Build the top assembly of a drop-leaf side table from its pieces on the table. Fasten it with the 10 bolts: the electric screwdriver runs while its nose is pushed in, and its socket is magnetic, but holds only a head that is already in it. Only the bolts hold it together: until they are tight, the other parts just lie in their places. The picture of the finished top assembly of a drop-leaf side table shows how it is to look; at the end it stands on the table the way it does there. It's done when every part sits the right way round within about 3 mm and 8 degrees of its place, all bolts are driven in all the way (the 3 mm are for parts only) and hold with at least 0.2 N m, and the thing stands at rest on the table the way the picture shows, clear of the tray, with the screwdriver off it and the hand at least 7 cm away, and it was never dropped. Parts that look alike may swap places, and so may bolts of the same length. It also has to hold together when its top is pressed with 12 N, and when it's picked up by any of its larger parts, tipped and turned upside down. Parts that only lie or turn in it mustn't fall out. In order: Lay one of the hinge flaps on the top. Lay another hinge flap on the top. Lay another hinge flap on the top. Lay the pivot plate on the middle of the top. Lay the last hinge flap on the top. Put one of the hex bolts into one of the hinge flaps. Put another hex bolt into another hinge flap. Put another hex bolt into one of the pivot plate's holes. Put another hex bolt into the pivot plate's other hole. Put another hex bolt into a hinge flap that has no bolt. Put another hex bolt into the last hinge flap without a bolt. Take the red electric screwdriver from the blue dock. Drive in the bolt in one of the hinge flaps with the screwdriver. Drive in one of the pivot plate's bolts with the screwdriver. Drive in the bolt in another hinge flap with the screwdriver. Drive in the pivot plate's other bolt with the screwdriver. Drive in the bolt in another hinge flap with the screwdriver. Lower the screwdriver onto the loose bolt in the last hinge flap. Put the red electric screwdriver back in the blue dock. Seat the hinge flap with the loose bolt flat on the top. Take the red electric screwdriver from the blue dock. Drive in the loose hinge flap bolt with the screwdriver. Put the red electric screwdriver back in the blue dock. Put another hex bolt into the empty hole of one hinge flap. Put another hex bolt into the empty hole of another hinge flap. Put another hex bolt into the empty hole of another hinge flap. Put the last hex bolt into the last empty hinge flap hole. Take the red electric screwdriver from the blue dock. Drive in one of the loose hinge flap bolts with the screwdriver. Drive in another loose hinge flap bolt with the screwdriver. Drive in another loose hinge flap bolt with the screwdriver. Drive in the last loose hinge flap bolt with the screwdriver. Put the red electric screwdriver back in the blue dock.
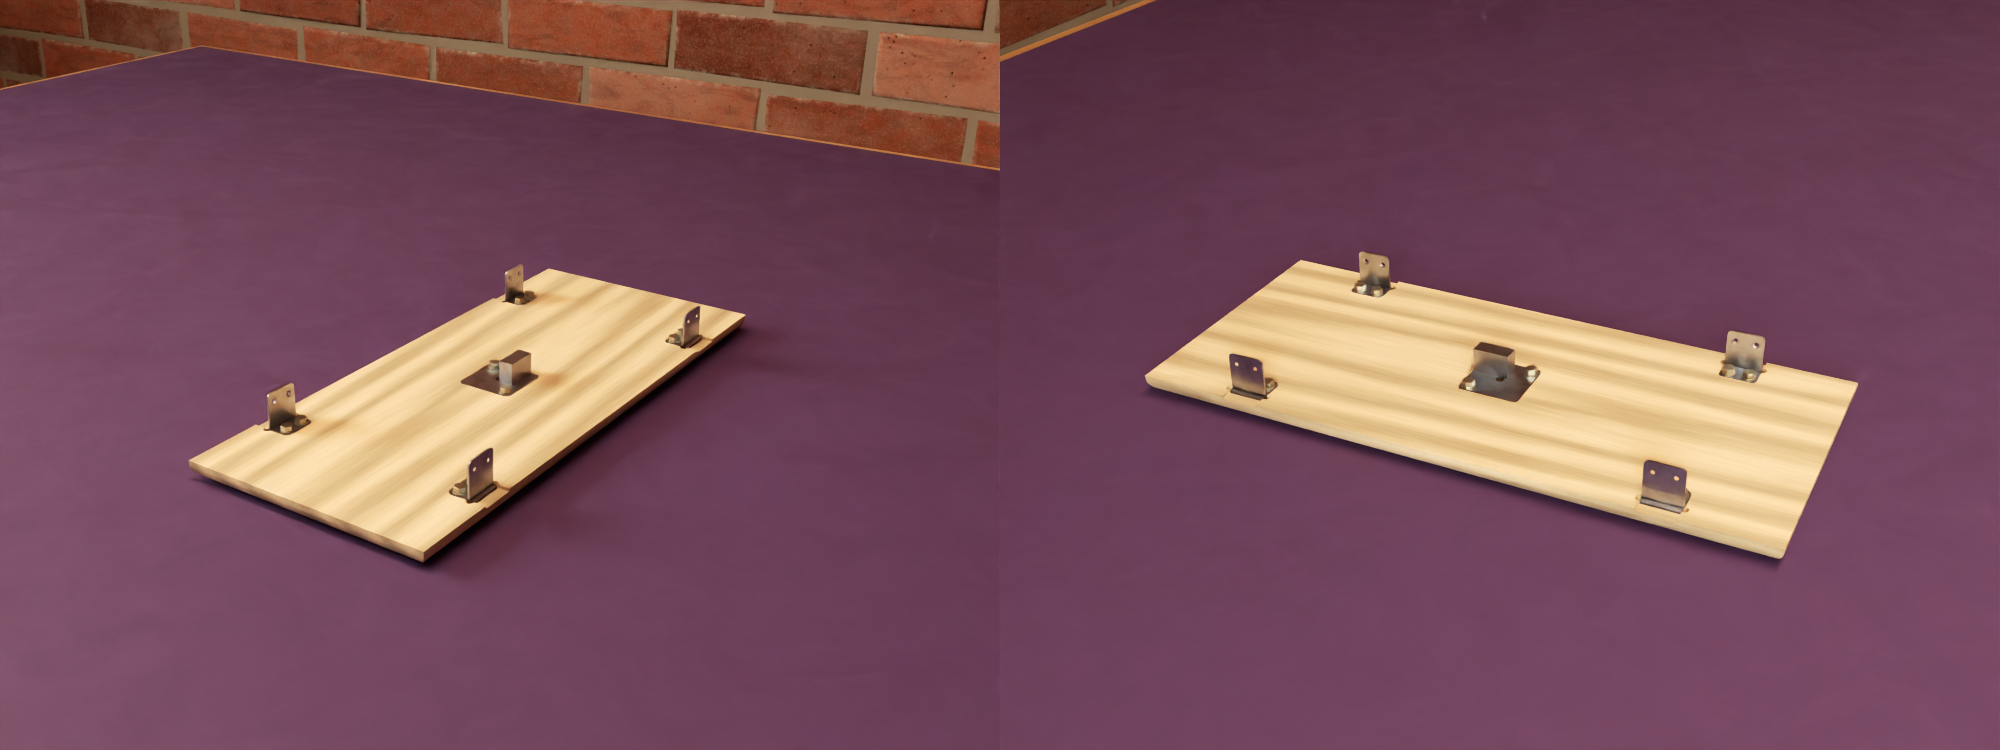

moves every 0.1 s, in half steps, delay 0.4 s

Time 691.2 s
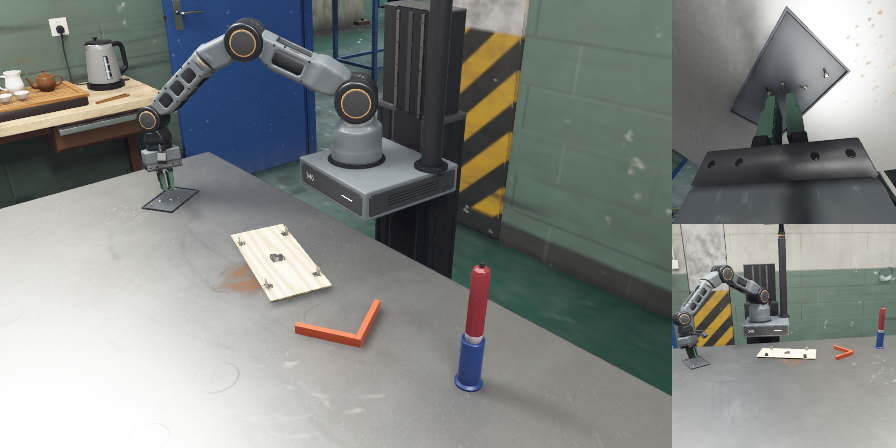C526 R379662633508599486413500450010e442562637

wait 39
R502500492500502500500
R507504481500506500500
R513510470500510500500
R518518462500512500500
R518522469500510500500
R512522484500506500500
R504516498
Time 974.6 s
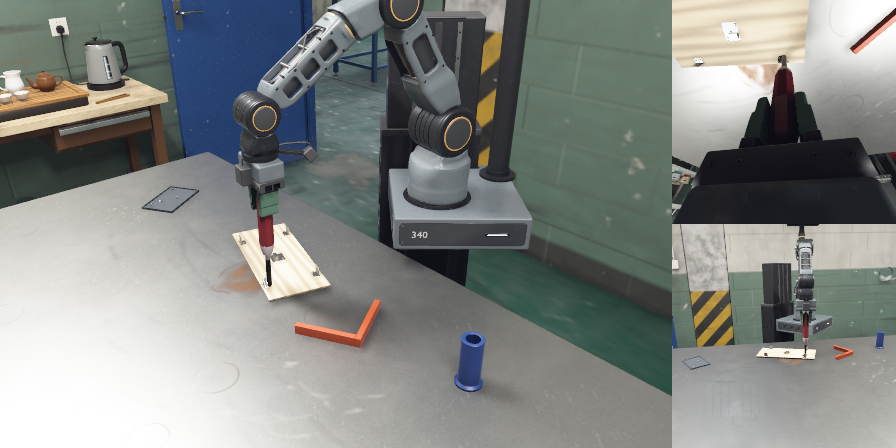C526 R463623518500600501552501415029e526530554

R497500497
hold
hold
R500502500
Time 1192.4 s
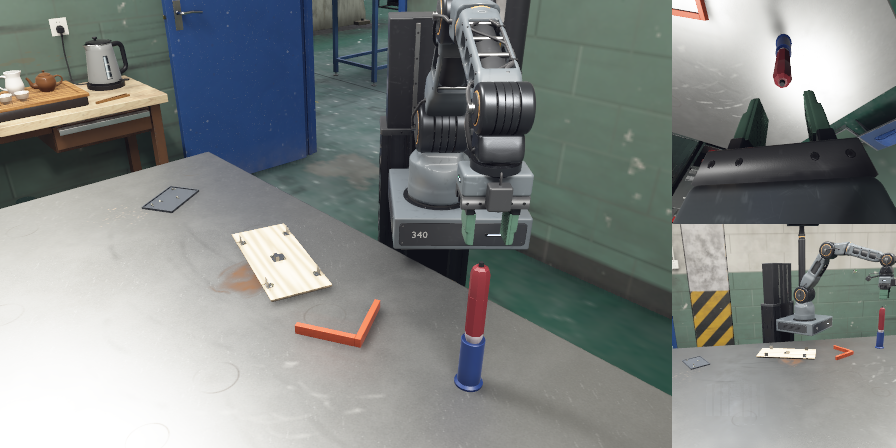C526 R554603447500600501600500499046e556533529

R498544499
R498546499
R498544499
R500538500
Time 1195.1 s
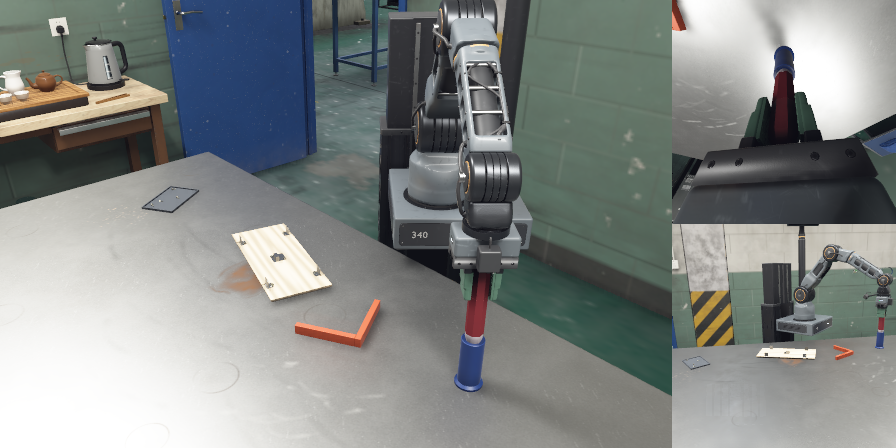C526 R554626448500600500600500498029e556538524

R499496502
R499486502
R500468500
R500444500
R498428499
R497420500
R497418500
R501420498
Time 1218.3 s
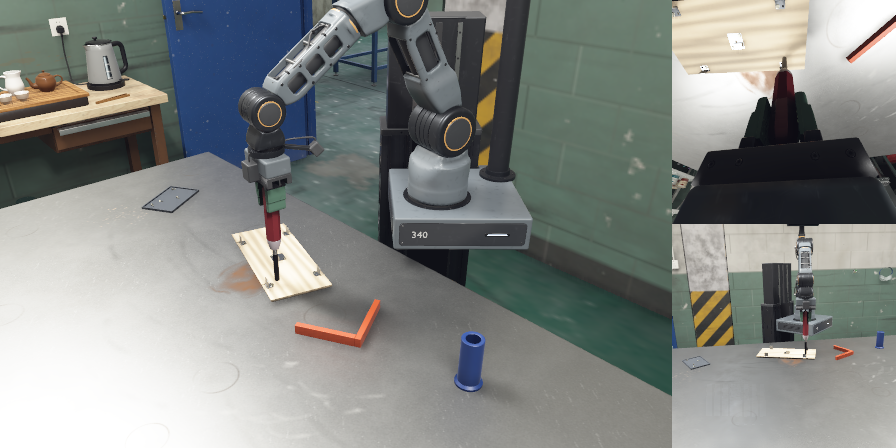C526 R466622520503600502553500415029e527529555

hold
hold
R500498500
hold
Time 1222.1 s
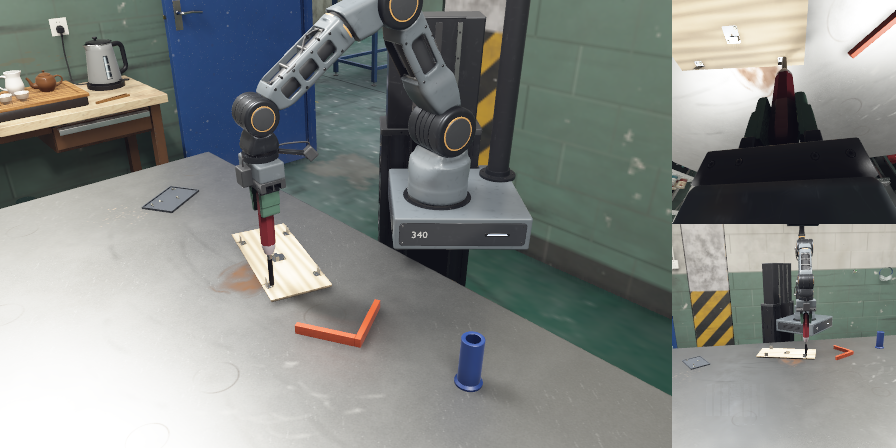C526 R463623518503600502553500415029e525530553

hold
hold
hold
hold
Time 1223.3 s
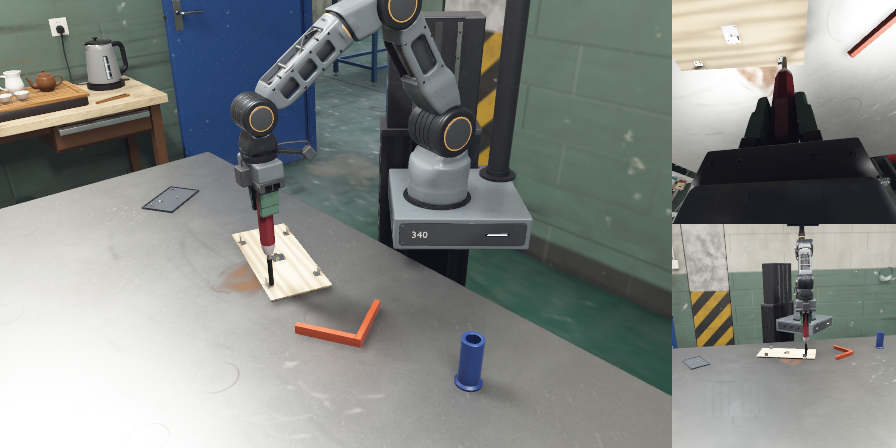C526 R463623518503600501553499415029e525530554

R498500499
hold
R500500497
R501500498
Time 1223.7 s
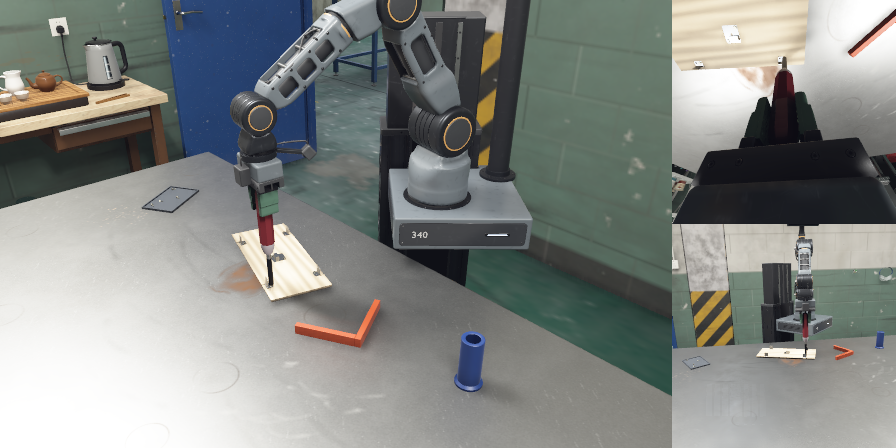C526 R463623518504600501553499415029e525530554

R504500498
R504500501
R503498503
R499498504
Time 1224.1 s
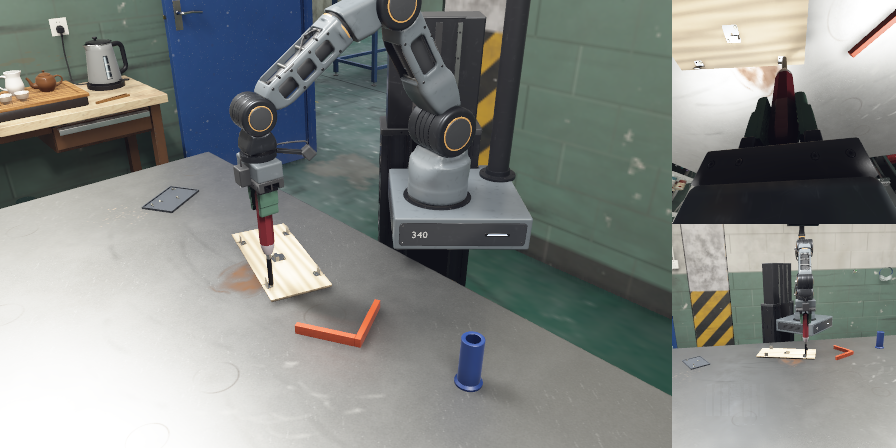C526 R463623518503600501553500415029e525530553

R496498502
R496500499
hold
R498498499502500501500
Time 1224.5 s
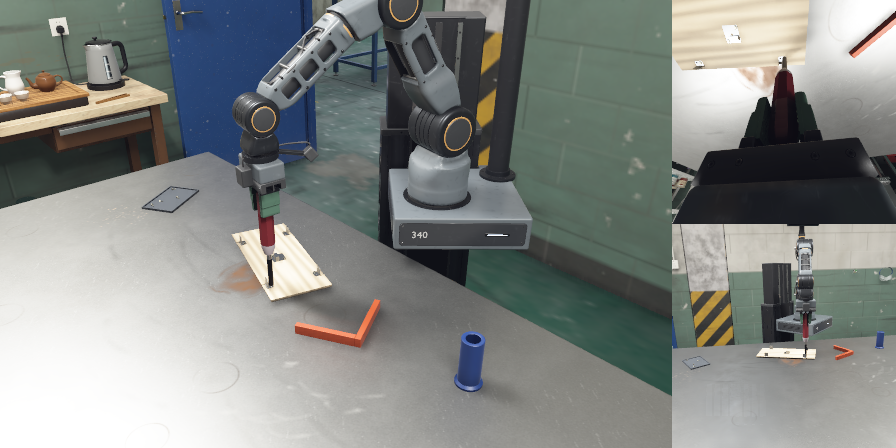C526 R463623518502600501553500415029e525530554

R500498500
R502500501
R502502501
R500502500
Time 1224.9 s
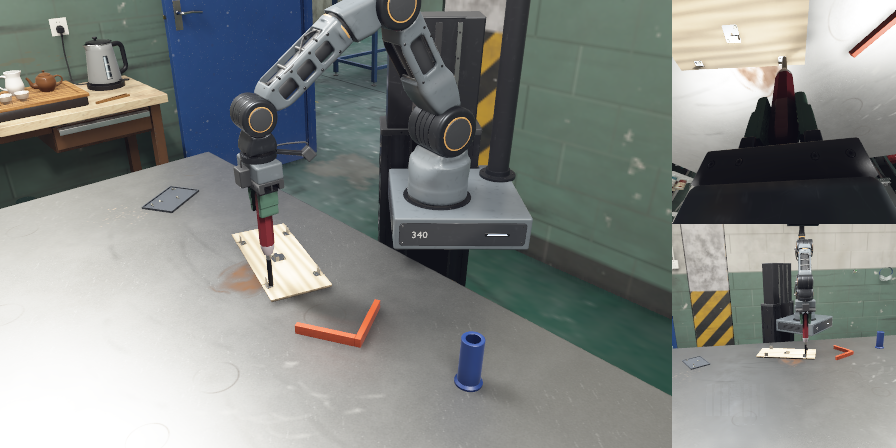C526 R463624518503600501553500415029e524530553

hold
hold
hold
hold
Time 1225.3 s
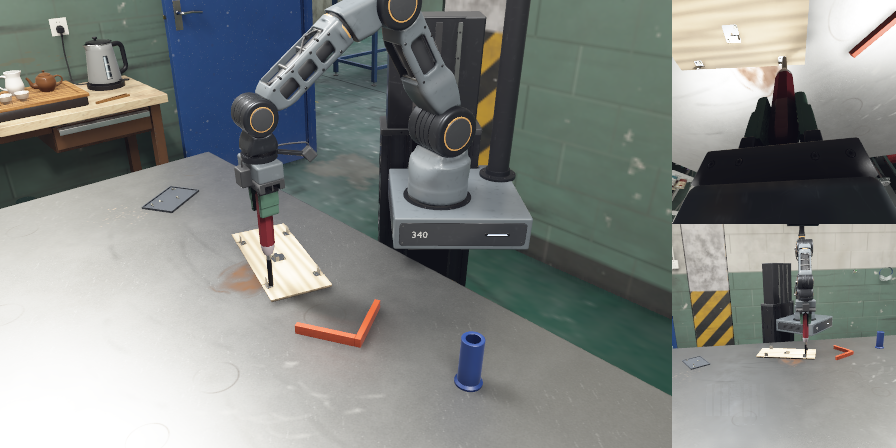C526 R463624518503600501553500415029e525530553

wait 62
R499498502
hold
R500496500
R502494501
R502496501
hold
R500500500
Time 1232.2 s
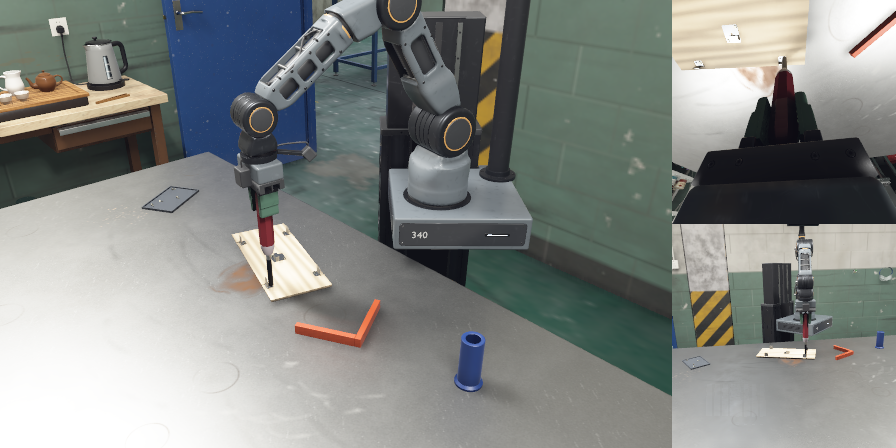C526 R463624518503600501553500415029e525530553

R500502500
hold
hold
R499498502
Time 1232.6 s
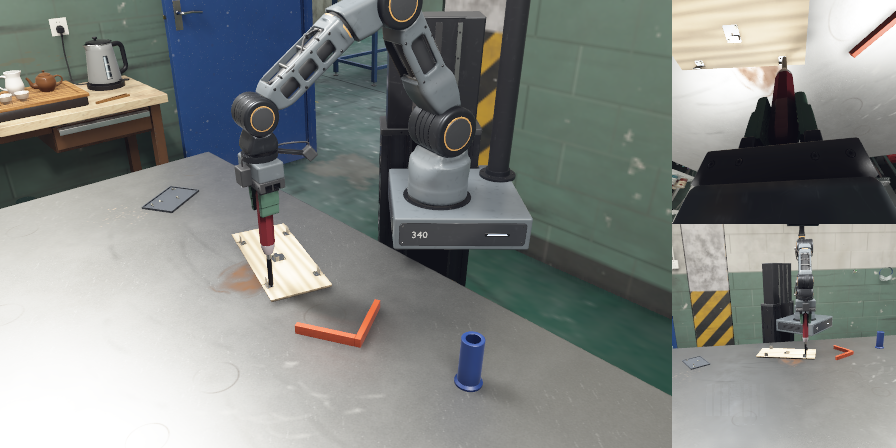C526 R463623518502600501553500415029e525530554

R497498500
R498498499
R500498497
hold
R502498501
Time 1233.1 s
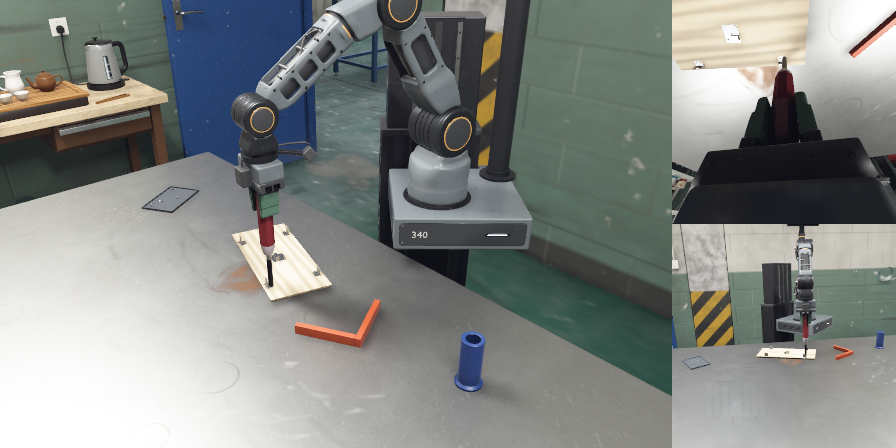C526 R463624518503600501553500415029e525530554

hold
hold
R500500500
hold
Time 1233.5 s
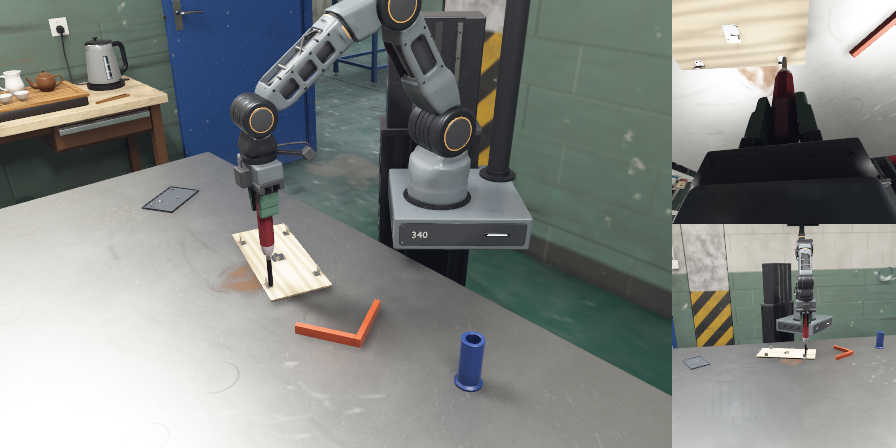C526 R463624518503600502553500415029e525530553

hold
R502502501
hold
hold
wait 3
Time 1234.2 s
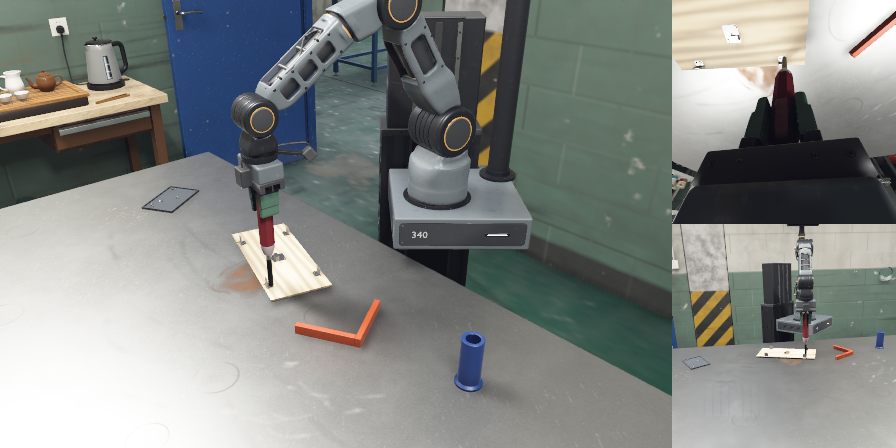C526 R463624518502600501553500415029e525530553

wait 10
R499504502
R497506500
R497506500
R498508499
R500510500
R499514502
R499516502
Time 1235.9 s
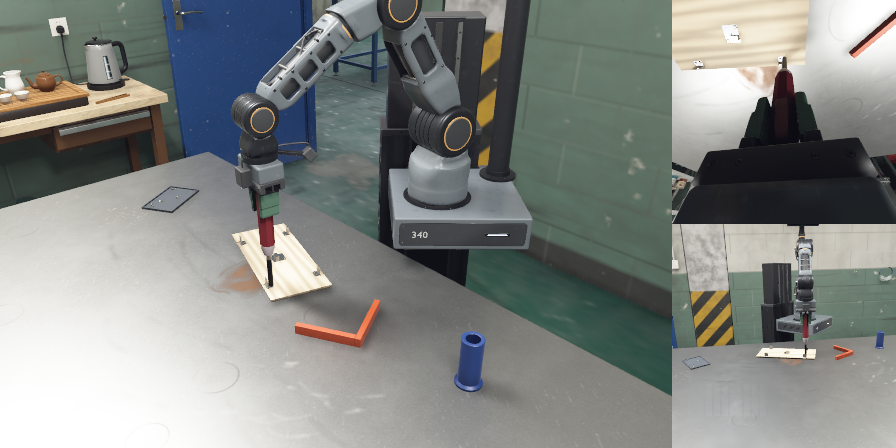C526 R463624518503600501553500415029e524530553

R500516500
R500518500
R500520500
hold
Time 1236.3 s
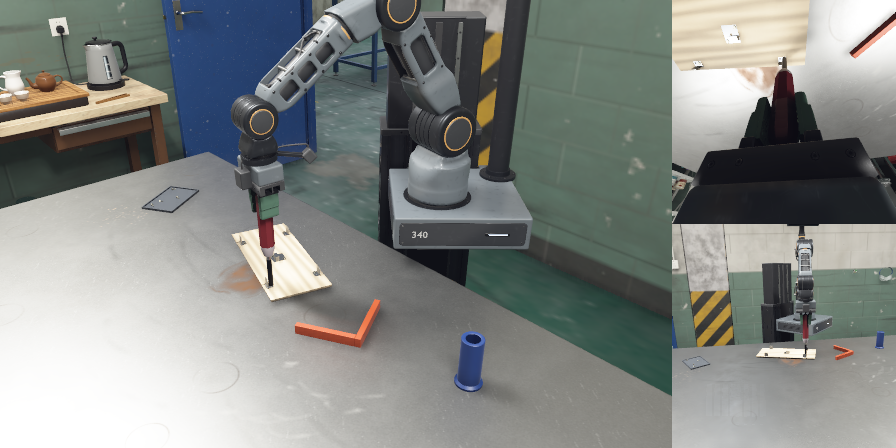C526 R463625518503600501553500415029e524531553

R500520500
hold
hold
R499520502
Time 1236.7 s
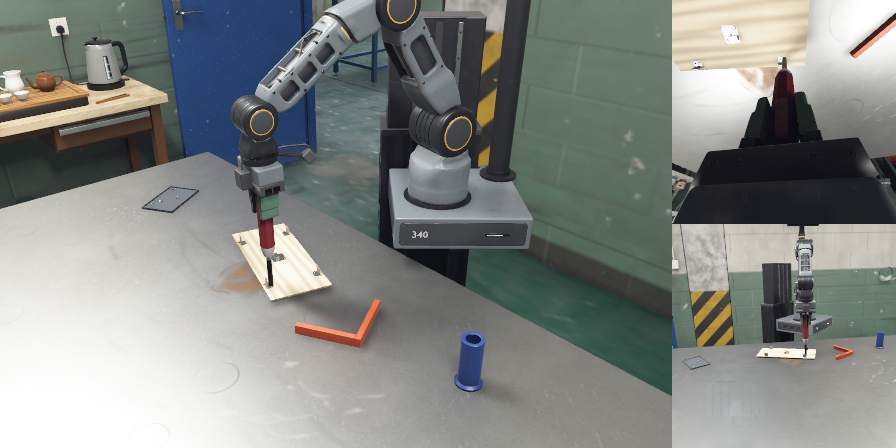C526 R463625518503600501553500415029e524531553

R499522502
R498522499
hold
hold
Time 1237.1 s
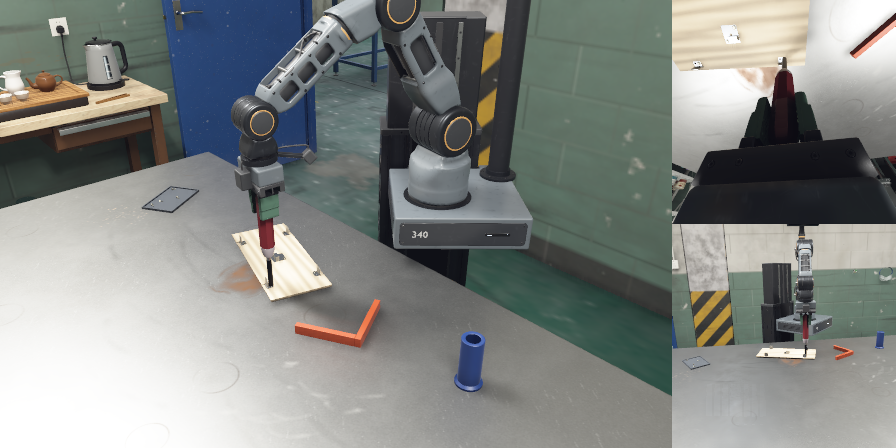C526 R463625518503600502553500415029e524531553

R500520500
hold
R500520500
hold
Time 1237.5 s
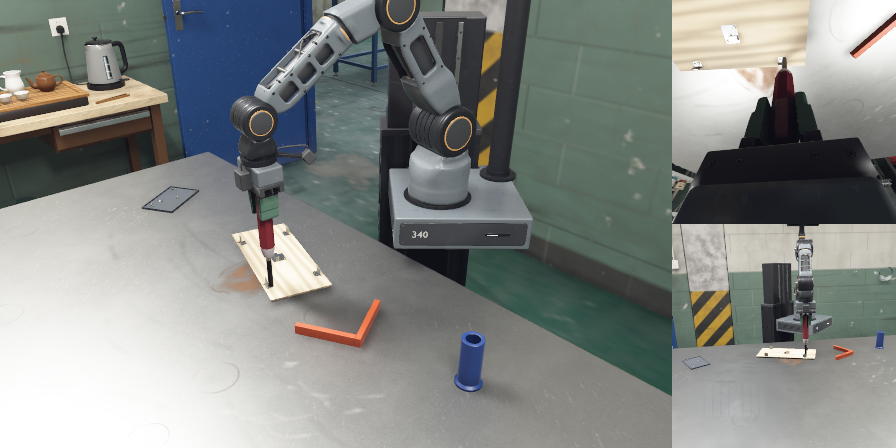C526 R463625518503600502553500415029e524531553

hold
hold
hold
hold
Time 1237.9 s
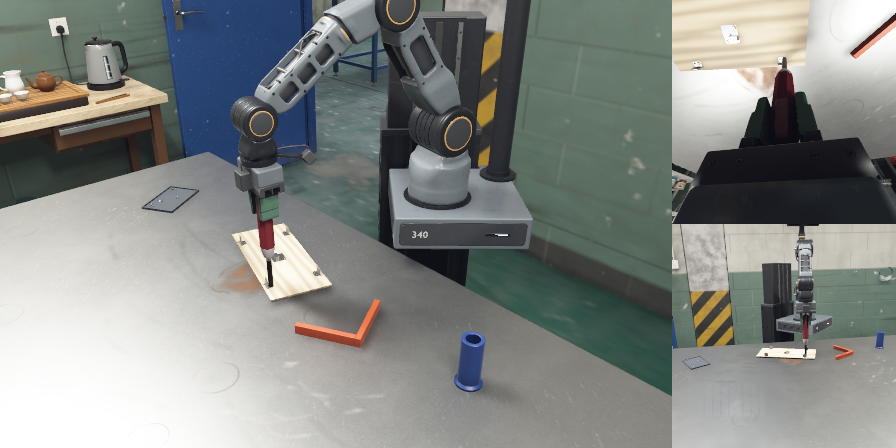C526 R463625518503600502553500415029e524531553

R499520502
hold
hold
hold
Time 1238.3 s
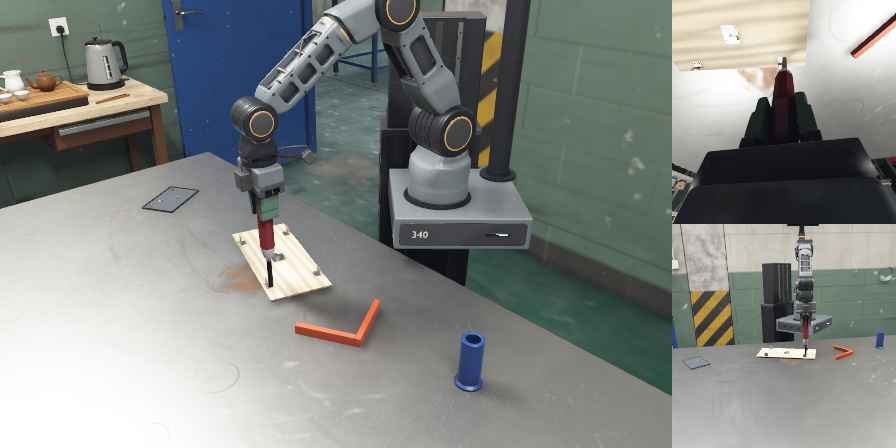C526 R463625518503600502553500415029e524531553

hold
hold
hold
hold
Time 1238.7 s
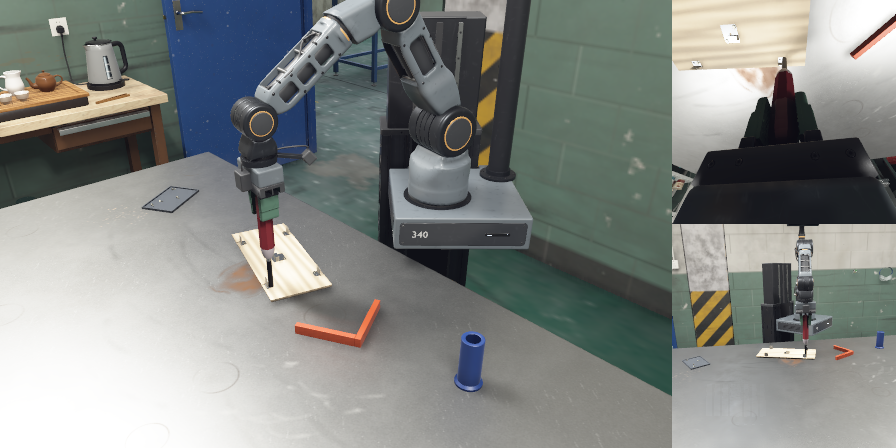C526 R463625518503600501554500416029e524531553

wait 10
R500518500
R498514499
R498510499
R498504499
R500500500
R499496502
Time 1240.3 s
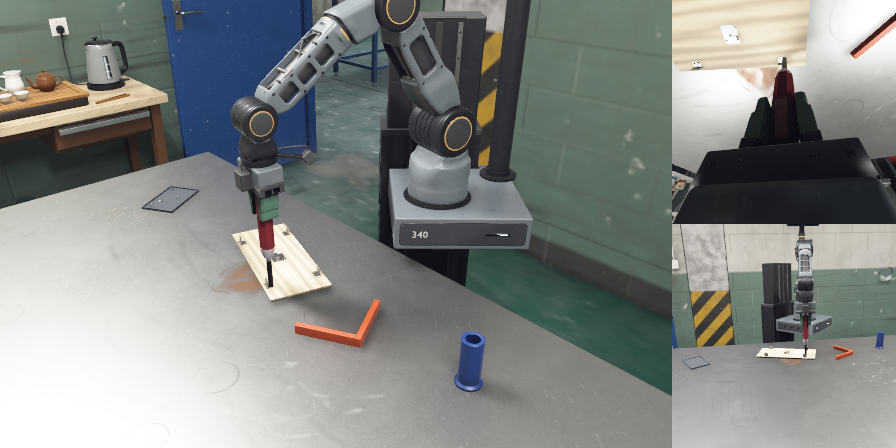C526 R463625518503600502553500415029e524531553

R500498500
R502502494503500503500
R507502488509500505500
R511502481512500507500
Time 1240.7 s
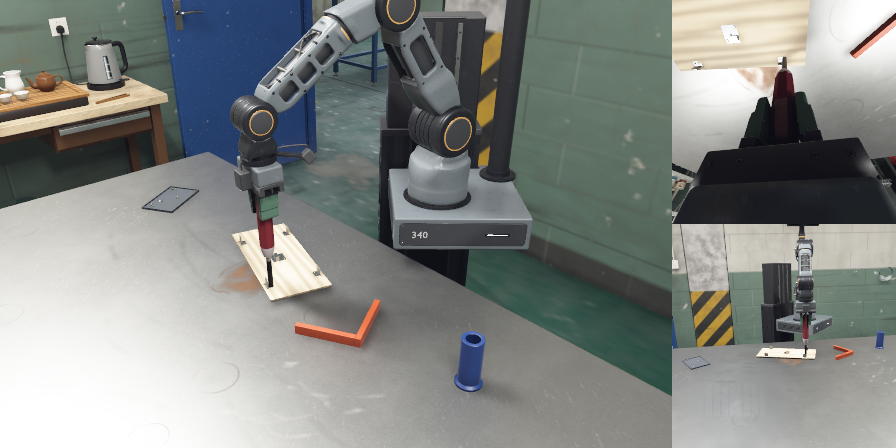C526 R463625518503600502553500415029e524531553

R515502476516500509500
R514502470518500510500
R516504466521500510500
R517508464522500511500
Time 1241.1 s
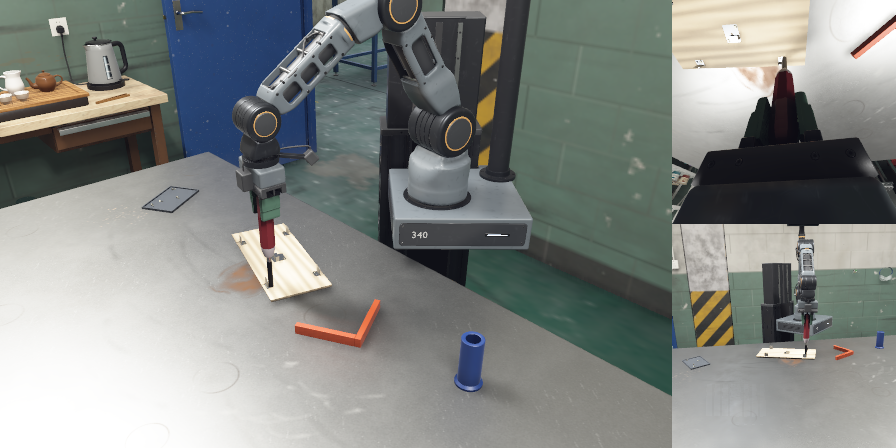C526 R464624516500600507553506415029e525531551

R518510463522500511500
R517510464522500511500
R514510468518500510500
R513510472515500507500
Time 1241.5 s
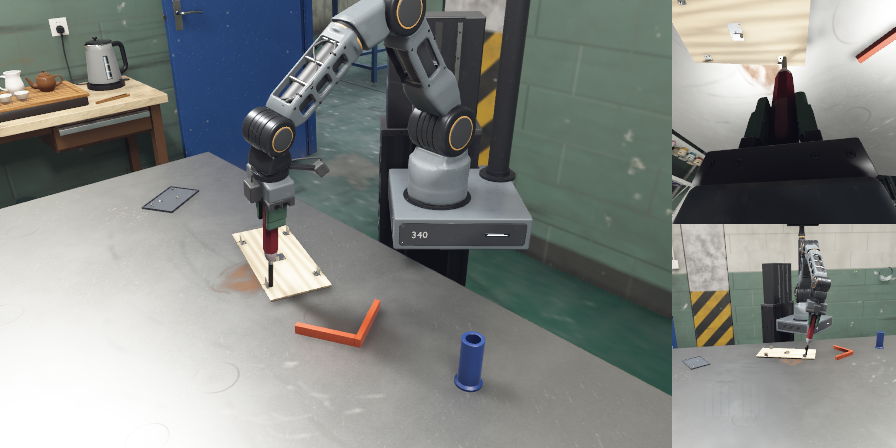C526 R467625509491597524552525418029e526533544

R511508478510500506500
R507506485507498504500
R504502495503500503500
R501498498
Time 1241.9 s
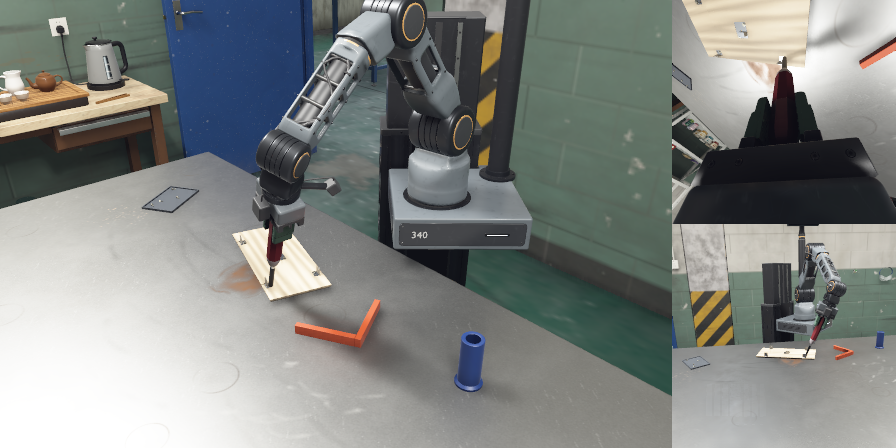C526 R470628503485591538549540423029e526536538

R501496498
R500492500
R500492500
hold
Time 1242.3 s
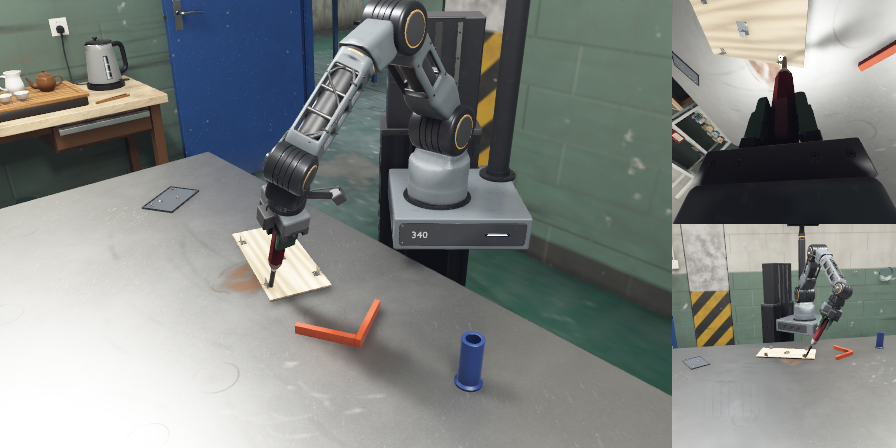C526 R472628500482589542548545425029e526538534

hold
hold
hold
hold
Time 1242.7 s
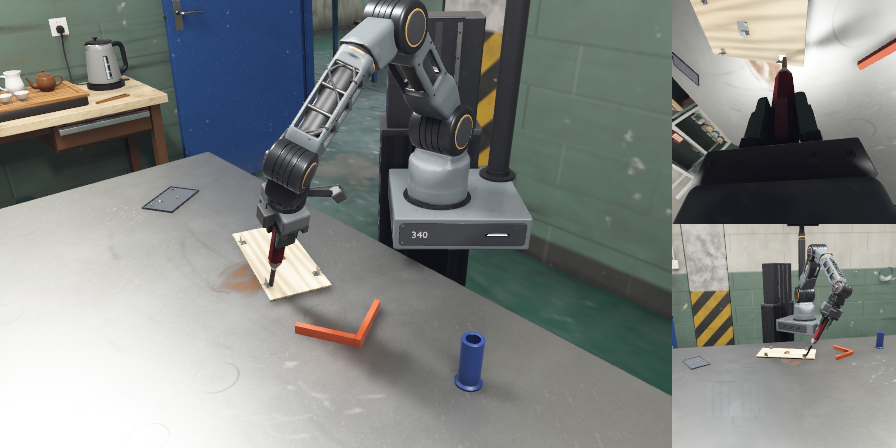C526 R472628500482589542548545425029e526538534

hold
hold
hold
R500498500502500501500
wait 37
R500496500
R501490498
R503480497
R508468496500498500500
R519460490498492499500
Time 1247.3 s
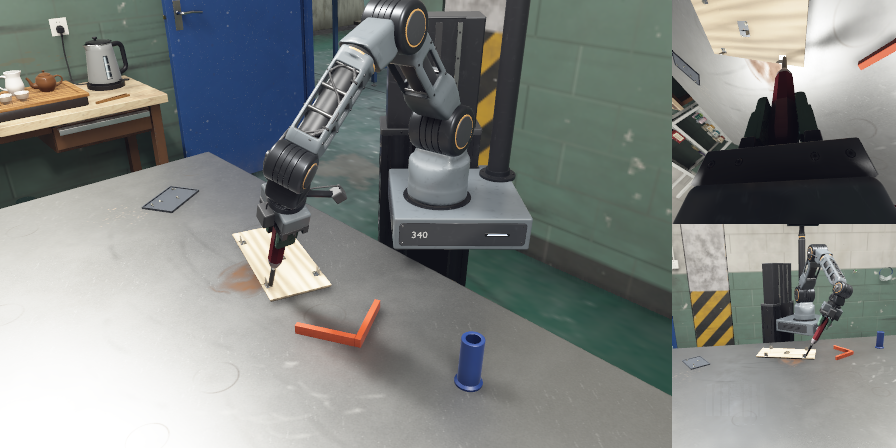C526 R472628500482589542548545425029e526538534

R547460472494482495500
R570464454491474492500
R578468448490472494500
R578470448490472494500
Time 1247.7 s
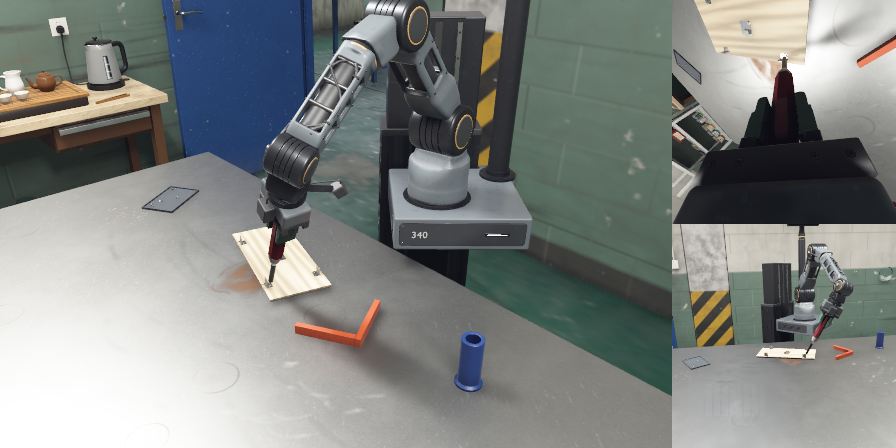C526 R473623499482589542549545425029e529536536

R579466446489472491500
R583464447491472489500
R585466449491470489500
R585470449491470489500
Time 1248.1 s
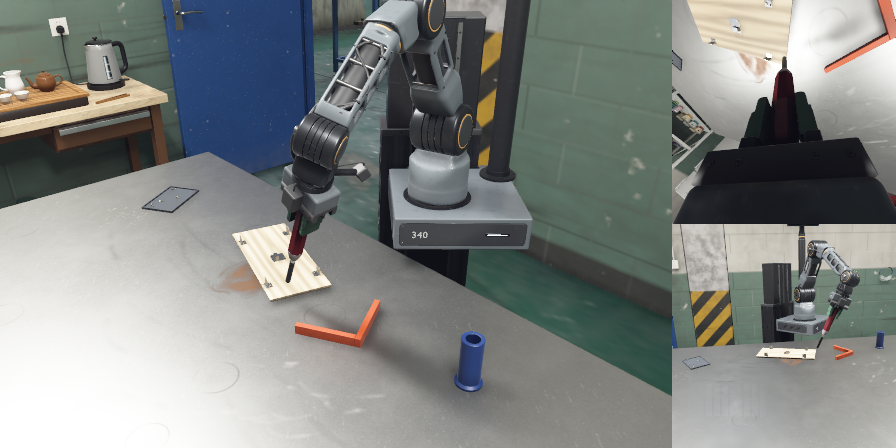C526 R487616490479593531564537433029e538531539

R588468446491472489500
R588468446493472489500
R583468447493472489500
R581468448495472488500
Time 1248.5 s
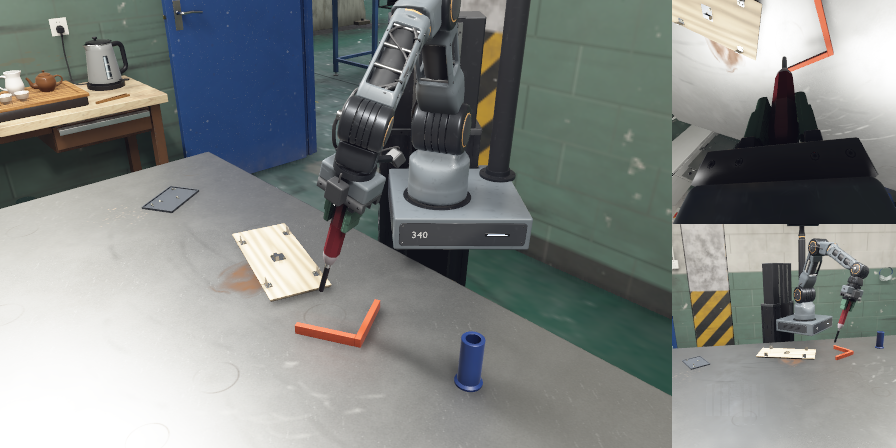C526 R502609480480596522578529444029e544529540

R579466446493470486500
R579468446495470488500
R585466449495472488500
R587466450496474486500
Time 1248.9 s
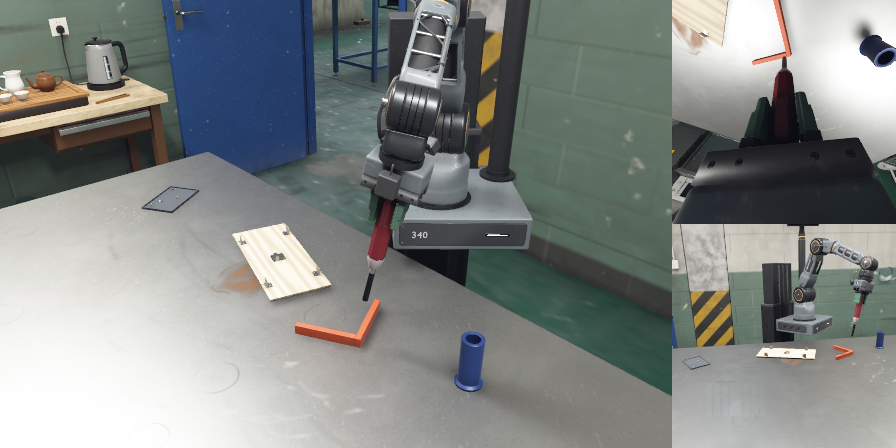C526 R523602467485598511591518463029e550528540

R581468456496474486500
R568474463496478489500
R546482473498484493500
R527488483498490496500
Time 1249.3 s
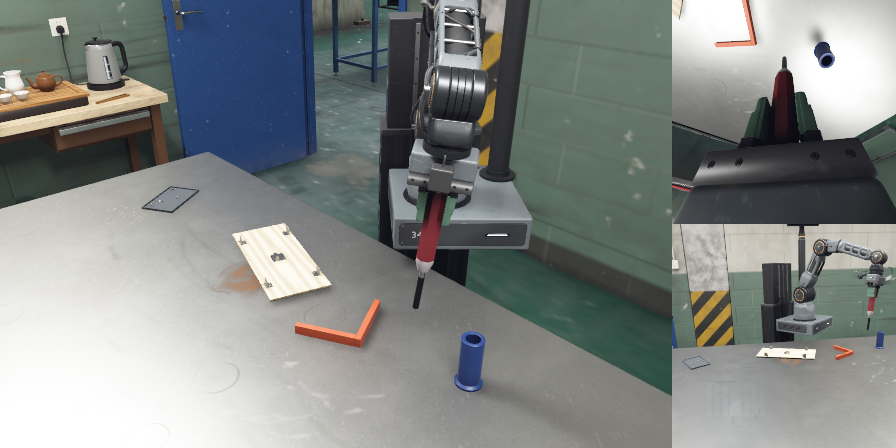C526 R538596457491599506598509481029e553529536

hold
hold
hold
hold
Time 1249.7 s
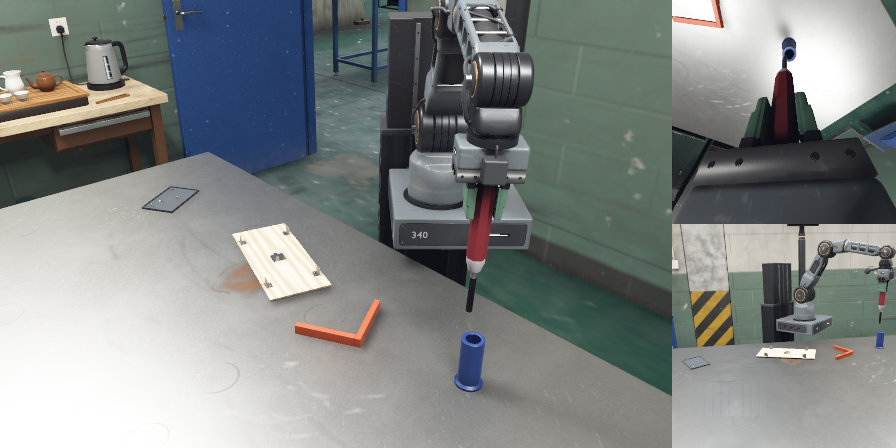C526 R554591448499600503600501498029e556532531

hold
R500498500
hold
hold
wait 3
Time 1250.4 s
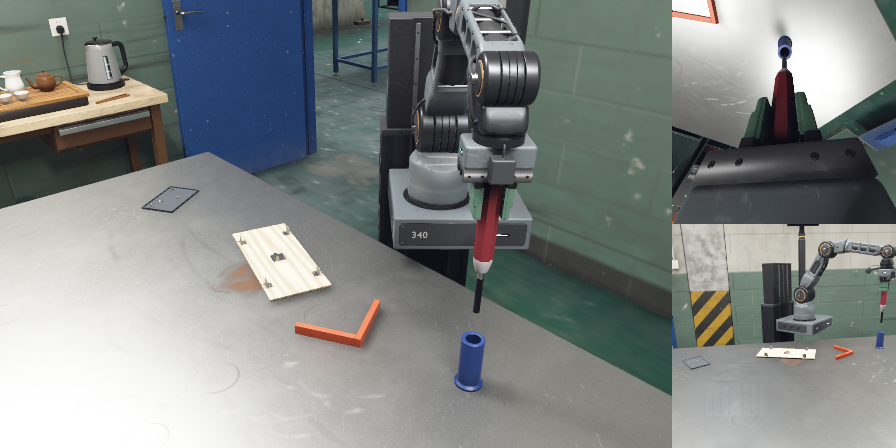C526 R554590448500600502600501498029e556532531

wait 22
R500500500
R498506499
R498514499
R498524499
R498534499
R500542497
R503542497
R501542498
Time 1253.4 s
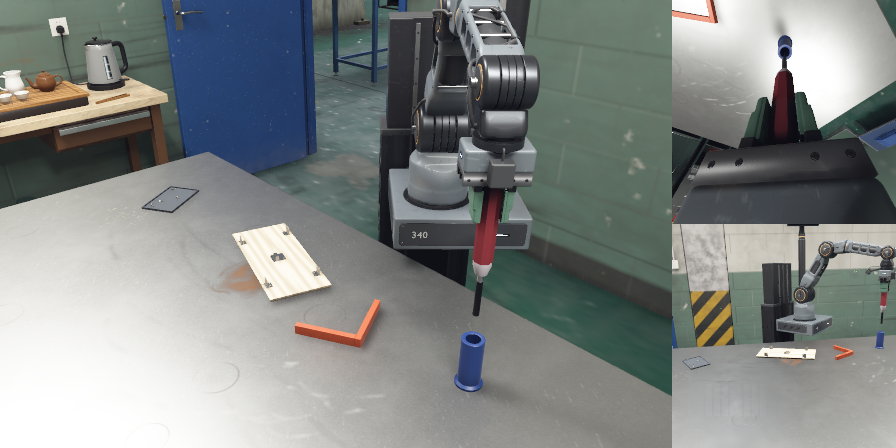C526 R554593448500600502600501499029e556533530

R500544500
R499544502
R500544500
R500544500
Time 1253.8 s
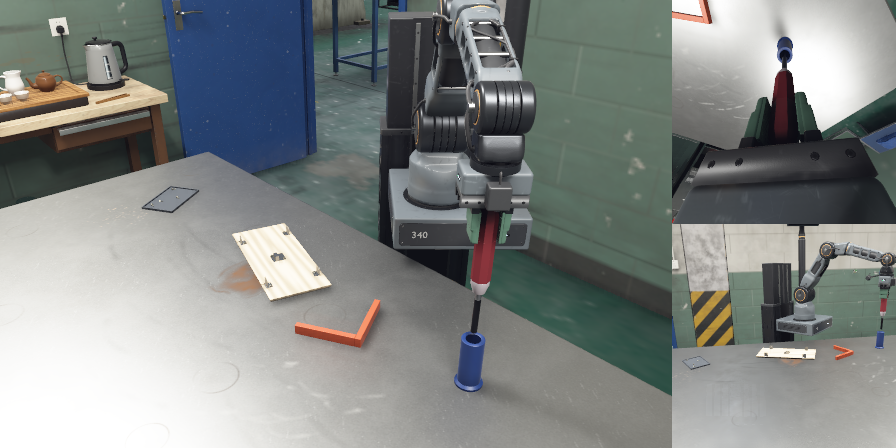C526 R554602447500600502600501499029e556534528

R499542502
R499536502
R500532500
R500522500
